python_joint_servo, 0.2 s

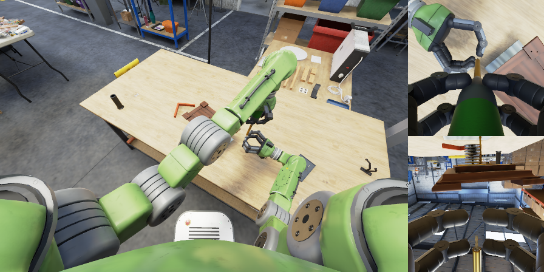R joints 38 -17 44 55 127 -114 -151, 505 -210 154, 57 82 -1, -82 57 0, 13, tips 18 -15 130, 18 14 131, -18 14 131, -18 -15 131. L joints -44 48 48 13 54 -140 8, 504 -216 292, 0 -1 -100, 1 100 -1, 10, tips 19 13 129, 18 -12 130, -18 -10 130, -18 12 130. Torso joints 707. Base. Camera 104 -2 781, 54 1 -84, 1 -100 0
right.servo_j([0.662, -0.302, 0.762, 0.963, 2.212, -1.981, -2.636])
right.gripper.move(0.013)
right.move_thumb(0.018, -0.015, 0.130)
right.move_index(0.018, 0.014, 0.131)
right.move_middle(-0.018, 0.014, 0.131)
right.move_ring(-0.018, -0.015, 0.131)
left.servo_j([-0.776, 0.846, 0.844, 0.220, 0.939, -2.446, 0.137])
left.gripper.move(0.010)
left.move_thumb(0.019, 0.013, 0.129)
left.move_index(0.018, -0.012, 0.130)
left.move_middle(-0.018, -0.010, 0.130)
left.move_ring(-0.018, 0.012, 0.130)
torso.move(0.707)
base.move(0.000, 0.000, 0.000)

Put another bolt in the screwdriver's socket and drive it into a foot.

right.servo_j([0.678, -0.301, 0.762, 0.960, 2.222, -2.004, -2.625])
right.move_thumb(0.018, -0.014, 0.130)
right.move_middle(-0.018, 0.015, 0.130)
left.servo_j([-0.777, 0.846, 0.848, 0.217, 0.941, -2.448, 0.139])
left.gripper.move(0.000)
left.move_thumb(0.018, 0.000, 0.120)
left.move_index(0.018, 0.012, 0.112)
left.move_middle(-0.018, 0.012, 0.112)
left.move_ring(-0.018, -0.012, 0.112)
